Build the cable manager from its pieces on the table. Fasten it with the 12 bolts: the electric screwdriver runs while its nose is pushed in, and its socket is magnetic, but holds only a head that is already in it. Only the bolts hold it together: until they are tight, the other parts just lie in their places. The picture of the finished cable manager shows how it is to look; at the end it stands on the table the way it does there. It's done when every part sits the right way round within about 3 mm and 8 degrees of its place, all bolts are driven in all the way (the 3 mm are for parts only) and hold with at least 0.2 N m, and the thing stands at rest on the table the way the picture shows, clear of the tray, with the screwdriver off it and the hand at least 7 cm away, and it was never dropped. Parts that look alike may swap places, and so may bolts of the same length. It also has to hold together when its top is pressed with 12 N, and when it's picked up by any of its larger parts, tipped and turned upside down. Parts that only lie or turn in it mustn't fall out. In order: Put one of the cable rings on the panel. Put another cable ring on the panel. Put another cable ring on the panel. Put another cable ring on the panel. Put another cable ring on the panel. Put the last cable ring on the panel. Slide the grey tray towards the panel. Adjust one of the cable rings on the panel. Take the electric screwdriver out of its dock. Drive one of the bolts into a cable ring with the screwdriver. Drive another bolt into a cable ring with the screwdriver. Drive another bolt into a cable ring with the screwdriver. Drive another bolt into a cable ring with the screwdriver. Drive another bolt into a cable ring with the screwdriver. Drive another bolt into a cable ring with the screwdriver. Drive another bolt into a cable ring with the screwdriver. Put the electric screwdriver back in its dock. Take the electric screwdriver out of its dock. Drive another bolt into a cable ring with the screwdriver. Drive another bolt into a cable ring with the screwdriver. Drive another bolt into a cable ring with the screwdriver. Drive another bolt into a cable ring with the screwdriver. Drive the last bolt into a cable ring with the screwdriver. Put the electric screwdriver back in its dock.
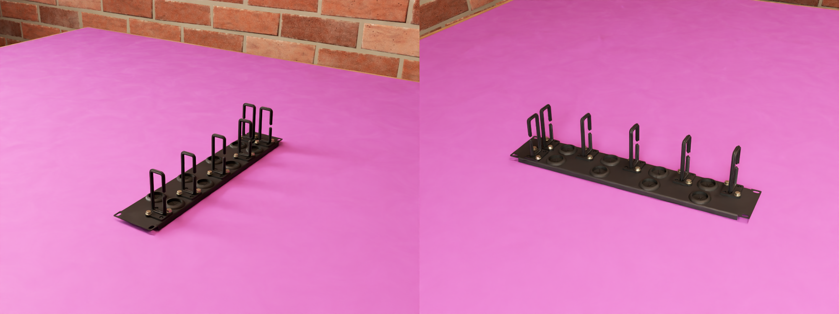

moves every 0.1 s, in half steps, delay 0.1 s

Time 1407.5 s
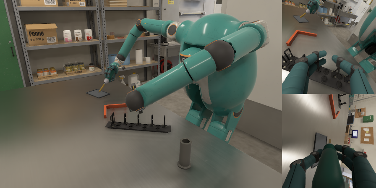C521 R441603592468544416485410459026t500478645i512521646m488521646e503517630 L498596461507547588597478504014t500516646i512485647m488485647e559531406

L529482437492516525500t500511500i500489500m500489500
L541486433490522535500t500504500i500496500m500496500
L551488430489528543500t500511500i500489500m500489500
L557488427485532548500t500513500i500486500m500487500
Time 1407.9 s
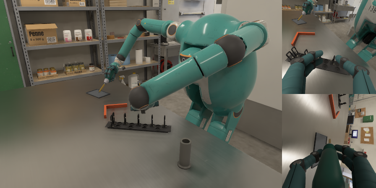C521 R441603592468544416485410459026t500478645i512521646m488521646e503517630 L505592446507554584600499492034t500526646i512475647m488475647e568525397

L558484429484536550500m500488500
L557478427483538548500
L556472430483538545500
L552464431482540544500
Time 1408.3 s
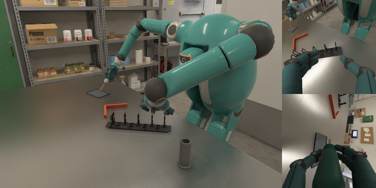C521 R441603592468544416485410459026t500478645i512521646m488521646e503517630 L516589432507565576591528468058t500538646i512463647m488464647e579519391

L549462434482542541500
L549462434481542537500
L550460438480542535500
L552456437478544533500
